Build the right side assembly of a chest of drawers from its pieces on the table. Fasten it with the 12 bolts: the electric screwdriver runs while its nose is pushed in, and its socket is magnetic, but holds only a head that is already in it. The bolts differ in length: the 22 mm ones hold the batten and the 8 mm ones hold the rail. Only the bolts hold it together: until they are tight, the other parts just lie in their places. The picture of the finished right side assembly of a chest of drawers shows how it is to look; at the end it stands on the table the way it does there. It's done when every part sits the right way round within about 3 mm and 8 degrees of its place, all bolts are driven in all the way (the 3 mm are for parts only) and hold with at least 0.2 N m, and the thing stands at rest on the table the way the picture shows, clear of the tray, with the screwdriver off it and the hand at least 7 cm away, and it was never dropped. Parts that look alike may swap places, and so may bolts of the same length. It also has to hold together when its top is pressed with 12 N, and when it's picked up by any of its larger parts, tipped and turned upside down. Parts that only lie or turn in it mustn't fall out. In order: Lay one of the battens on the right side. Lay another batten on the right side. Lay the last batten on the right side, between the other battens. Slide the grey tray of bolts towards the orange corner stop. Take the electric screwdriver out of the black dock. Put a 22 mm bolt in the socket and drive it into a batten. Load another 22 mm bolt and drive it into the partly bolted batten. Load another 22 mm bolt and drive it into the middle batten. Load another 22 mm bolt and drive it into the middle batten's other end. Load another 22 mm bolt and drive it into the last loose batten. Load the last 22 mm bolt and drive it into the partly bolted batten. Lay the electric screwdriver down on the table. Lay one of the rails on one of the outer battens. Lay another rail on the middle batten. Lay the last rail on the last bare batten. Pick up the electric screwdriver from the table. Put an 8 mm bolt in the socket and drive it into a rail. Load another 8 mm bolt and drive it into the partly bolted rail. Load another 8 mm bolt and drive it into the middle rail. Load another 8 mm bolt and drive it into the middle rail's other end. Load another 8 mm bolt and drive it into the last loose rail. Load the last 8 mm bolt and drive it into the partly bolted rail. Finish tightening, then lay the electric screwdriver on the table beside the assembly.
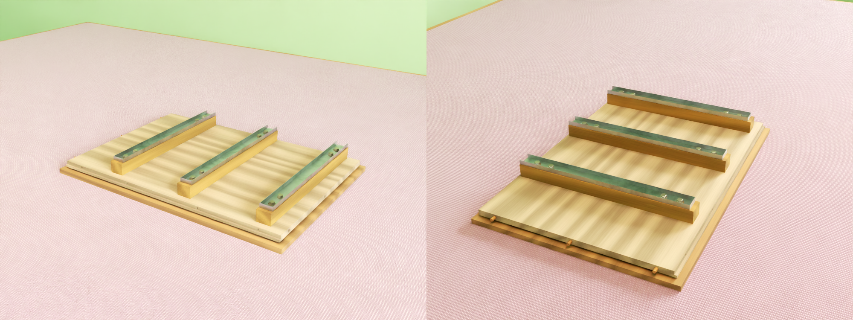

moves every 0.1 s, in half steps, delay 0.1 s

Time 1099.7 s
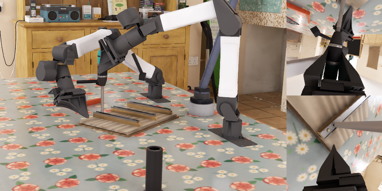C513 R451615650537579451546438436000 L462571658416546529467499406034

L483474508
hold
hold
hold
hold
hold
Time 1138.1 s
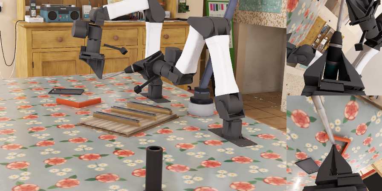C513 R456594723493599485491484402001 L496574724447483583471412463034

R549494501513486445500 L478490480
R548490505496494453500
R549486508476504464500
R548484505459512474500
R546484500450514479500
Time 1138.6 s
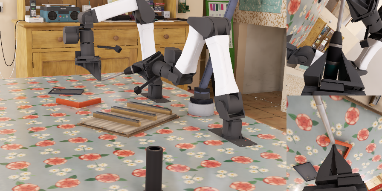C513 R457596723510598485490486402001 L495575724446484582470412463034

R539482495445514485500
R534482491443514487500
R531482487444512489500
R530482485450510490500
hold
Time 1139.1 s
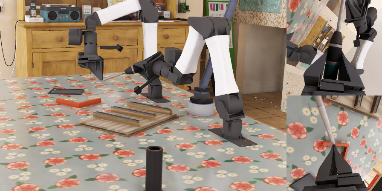C513 R458596724507589456478458412001 L496575725447484583469412464034

hold
R527482488483498488500
hold
hold
hold
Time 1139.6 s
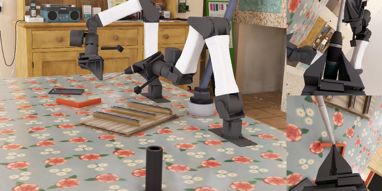C513 R457595723504585447478449417001 L495575724446484583470412463034

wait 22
R522490494496500490500 L485478485507488505500
R503496497498500499500 L492468492509496508500
R494500498498500504525 L497462497511498511500
R493500497500500504500
R494500498 L499462497511500511500
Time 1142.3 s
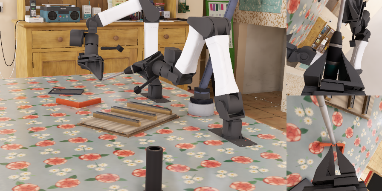C513 R457595723504584447479448417021 L495575724446483583471412463034

hold
R499496502 L501464498
R502488505500500500500 L504464502
R502480510501500498500 L506464502
R502474510500496496503 L506466502
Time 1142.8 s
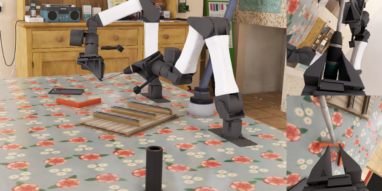C513 R456595723503584446479448417026 L495574724446483583471412463034

R502474505500488496500 L500464500509500508500
R505476493499480497494 L493462495511498505500
R505484478498470499492 L482462492512498497500
R503492462496464500500 L470464494512498488500
R499502452495460502500 L458464491514498478500
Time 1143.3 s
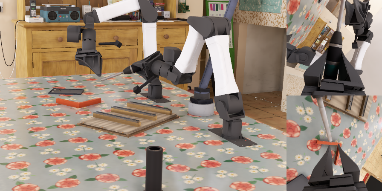C513 R455590722507584447487448416021 L494574724446484582469413463034

R499506447494458504500 L451468488514496467500
R498508443492458503495 L447474482514494458500
R500510439491456505500 L447480475511492453500
R503512436492456503500 L451482468512490451500
R506514435490456504500 L456484462513490449500
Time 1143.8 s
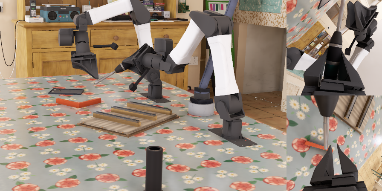C513 R454592712519584448509446416016 L484570720439493579453423457034

R508514434490456504496 L462486458514488447500
R509516432490456502500 L465484455514488447500
R511518433490456502500 L472480453516486448500
R513520434490458502500 L480478450516484448500
R518522436490458502496 L488478447517482449500
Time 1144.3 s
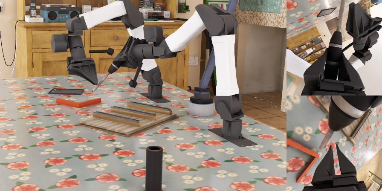C513 R455595699530582452532444424012 L475568711432508573437442447034

R521524435490458502500 L494478443517482449500
R524524434488456502500 L499476441519480450500
R529524432488456502500 L504476439519478450500
R535526432488456502500 L510474437521478450500
R540528432489458500500 L517474435520476452500
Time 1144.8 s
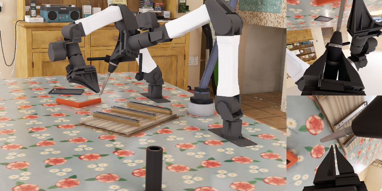C513 R458600686540581457552441438006 L473564700427524564431467435034

R543530434489458500493 L521476435520476452500
R542534437489462500500 L526476435521474455500
R537536448489466500500 L525484441519476460500
R530540461491474501500 L523496451517480466500
R520542474492482499500 L513506464
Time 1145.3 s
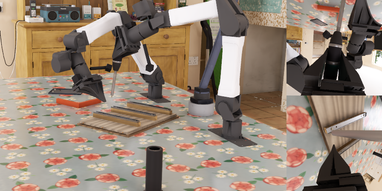C513 R465607674549579464565439455000 L475561687426538556437491423034

R510542482 L500506478510494491500
R503540488494494499500 L493500491510498502500
R499532491 L490494498
R499522493 L487484505
R499514493
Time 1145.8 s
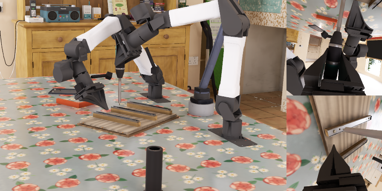C513 R467613672552579466568438460000 L477567681428547552441498420034

hold
hold
L486466512
L487468510510502513500
R502502496
hold
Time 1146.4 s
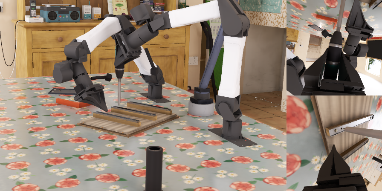C513 R467614671551579466568438460000 L477567681428546552440498420034

hold
hold
hold
hold
hold
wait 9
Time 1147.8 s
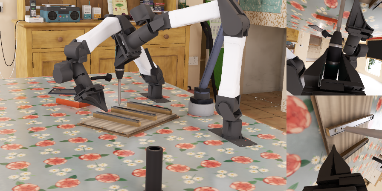C513 R467614671551579466568438460000 L477568681428546553440498420034

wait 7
L487468510
L491470507
L491474505
L491476505
L489474506
L488470508
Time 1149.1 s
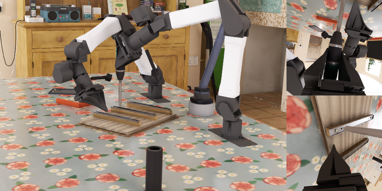C513 R467614671551579466568438460000 L477569680428546552440499420034

hold
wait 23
L485468509
L483472508
hold
L485472511
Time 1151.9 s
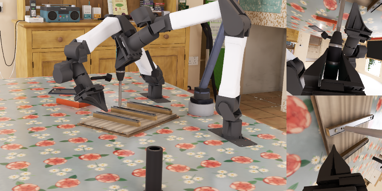C513 R467614671551579466568438460000 L477569680428546553440499420034

L485472511
L486474512
L487476510
L487478510
hold
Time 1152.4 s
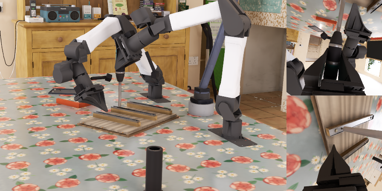C513 R467614671551579466568438460000 L477570680428546553440499420034

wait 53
L485468511
L484468513
L481468514
hold
hold
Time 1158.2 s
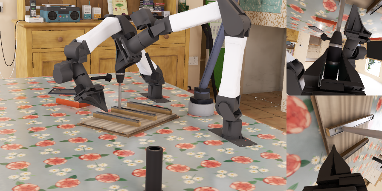C513 R467615671551579466568438460000 L477571680428545553440499420034

hold
hold
hold
hold
hold
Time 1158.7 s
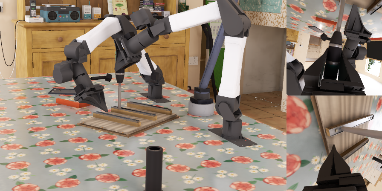C513 R467615671551579466568438460000 L477572680428545553440499420034

hold
hold
hold
hold
hold
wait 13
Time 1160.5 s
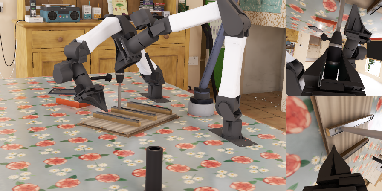C513 R467615671551579466568438460000 L477572680428545553440499420034

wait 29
L487472510508502512500
R499502497 L493484506504502506500
R497504497 L499500502501500503500
R499506497 L505512498499500497500
R498506499498498499500 L510522496496500494500
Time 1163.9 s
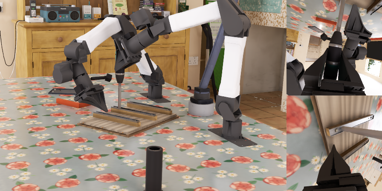C513 R467615671551579466568438460000 L477572680428546553440499420034

R496510500498498504500 L510524496
R490514502499496506500 L509524495495500491500
R488516503501496509500
R485518505 L507522494
R485518505502496510500 L509522495
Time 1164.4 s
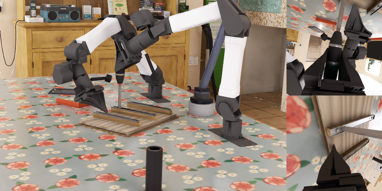C513 R466615671551579465568439461000 L477573680429546553440499420034

hold
hold
hold
hold
L509522493
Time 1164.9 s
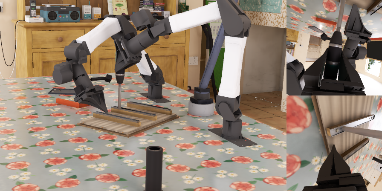C513 R466616671551579466569439461000 L477573680429546553440499420034

hold
hold
hold
hold
hold
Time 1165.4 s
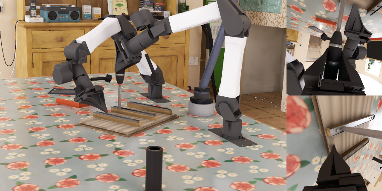C513 R466616671551579466569439461000 L477573680429546553440499420034

hold
hold
L509522495
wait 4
L509524495
hold
hold
L509524493
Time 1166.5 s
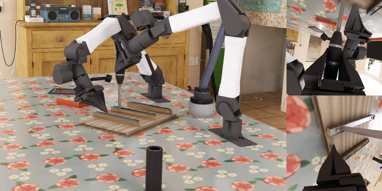C513 R466616671551579466569439461000 L477573680429546553440499420034

hold
L509524495
hold
L509524495
L509524495
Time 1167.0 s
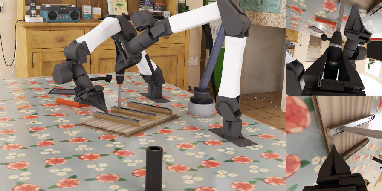C513 R466616671551579466569439461000 L477573680429546553440499420034

hold
hold
L509524495
L510524496
L510526496
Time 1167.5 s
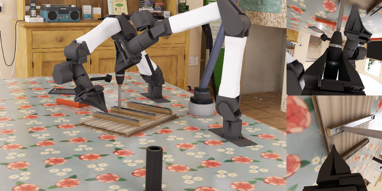C513 R466616671551579466569439461000 L477573680429546553440499420034

hold
hold
L509524493
L512526492
L512528492495500491500
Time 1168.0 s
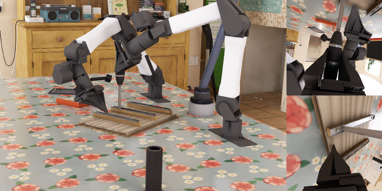C513 R466616671551579466569439461000 L478574680429546553440499420034

L512528492493500491500
L514530493
L514532493491502490500
hold
hold
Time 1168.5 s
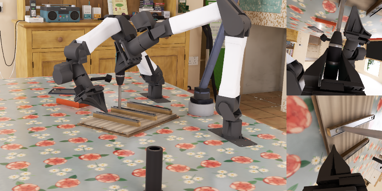C513 R466616671551579466569439461000 L478574680428546553441500419034

hold
hold
hold
hold
hold
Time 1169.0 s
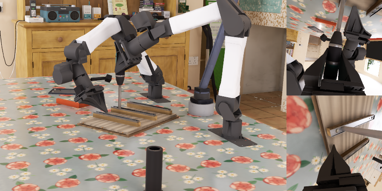C513 R466616671551579466569439461000 L478574680428546553441500420034

hold
hold
hold
hold
hold
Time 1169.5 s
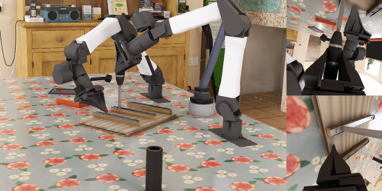C513 R466616671551579466569439461000 L478574680428546553441500420034

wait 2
L515528491
L515524491493502491500
L508502497496502498500
L498476504503502508500
L492458509507502514500
L486444512511502520500
L486442512511502520500
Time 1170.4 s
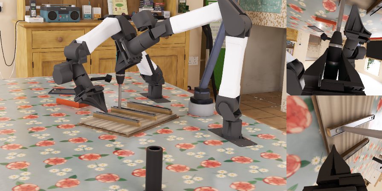C513 R466616671551579466569439461000 L478572680428544553441499420034

L488442508511502520500
L488444508
L487450510
L486454512507502514500
hold
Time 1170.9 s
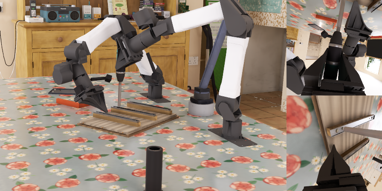C513 R466616671551579466569439461000 L478570680427542553441499420034

hold
hold
hold
hold
hold
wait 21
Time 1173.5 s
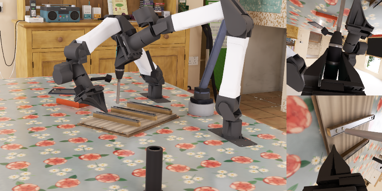C513 R466616671551579466569439461000 L477567680426540554441499420034

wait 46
R492510503500496504500 L494482504504502506500
R500500500498498499500 L497490501503502503500
R500490500 L498482506502502505500
R496480500497500501500 L493466512504504510500
R486468512498498506500 L482448521505506519500
R477460527499494508500 L470432531505508528500
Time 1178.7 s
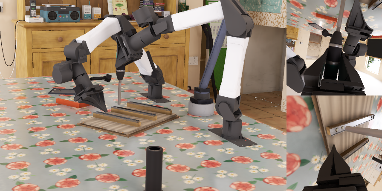C513 R466614671551579465569439461000 L478568680427542554440499420034

R460464553498486514500 L465440546501512538500
R446476577498476519500 L463456561498518545500
R434490600499468523500 L465466572493520551500
R425498616499460528500 L465470577493522558500
R419500624498458530500 L470466576493524562500
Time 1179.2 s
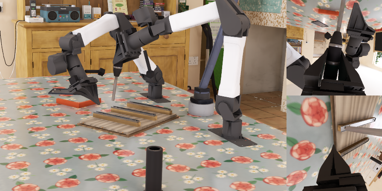C513 R457610681546582466576444467000 L476567688427535559434488426034

R415498629499460528500 L472460575493524567500
R411498632501466529500 L477456575494522569500
R410498629502472527500 L484450574496522570500
R413496628504478526500 L489446571498520571500
R416496627505482524500 L496444570500520572500
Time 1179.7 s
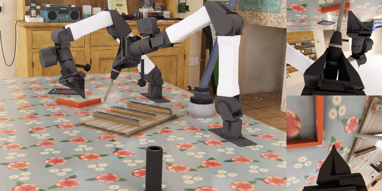C513 R441610703537588472588457480000 L475572701430524568429465439034

R420492627508484523500 L503442569502518572500
R423490630508484523500 L510440567504518573500
R430490633510484522500 L518436564505516574500
R439490639511484520500 L525432558507514575500
R442492642512484518500 L535428552508514577500
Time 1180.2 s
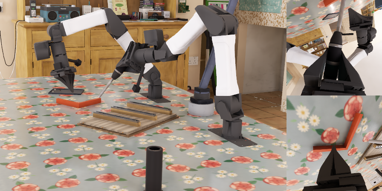C513 R427609726526593476593469482000 L480574714436510576434442452034

R439494644513484521514 L540426545509512576500
R436502640515482521507 L548422540511510576500
R434510635516478524500 L555420534513508577500
R429518631518476525500 L559422525515506576500
R426522629520474526507 L558422516517504572500
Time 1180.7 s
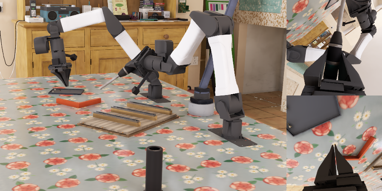C513 R417609752517597484597481485004 L489575723444494583450423461034

R427524625520474526500 L546426504517500562500
R432522619520476524500 L530428495517496551500
R444522602519478521500 L513440490514492539500
R456528579517482516500 L499456487509490525500
R469530552 L494466489506488518500
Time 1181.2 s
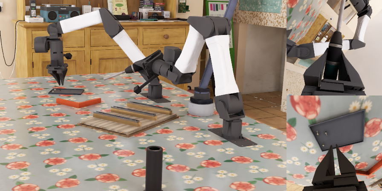C513 R407613773505600495600494493011 L497574725450482585467413462034

R479530530508490508504 L494468489
R485524515 L495470491
R488516508503494503497
R490508504503496503500
L500468496509498510500
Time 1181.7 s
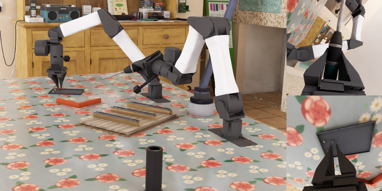C513 R405617778502600499600498497012 L496574725447482583470412462034

L500466496
hold
R498504506
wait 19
R498504504
R499508506
R501514509
R501522507
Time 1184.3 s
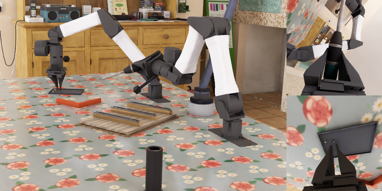C513 R404617778502600499600498498012 L495574724447482583470412462034

R499524506
R496520505
hold
hold
hold
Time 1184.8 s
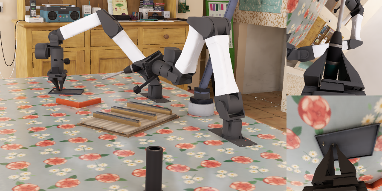C513 R405620778502600499600498498012 L495574724447482583470412462034

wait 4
R494504504
R494500504
hold
hold
R496500505502498501497
R496500505
R496500505502498501497
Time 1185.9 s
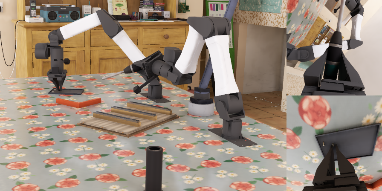C513 R405620778502600499600498498008 L495574724447482583470412462034

hold
hold
hold
hold
R498502504502500501496
hold
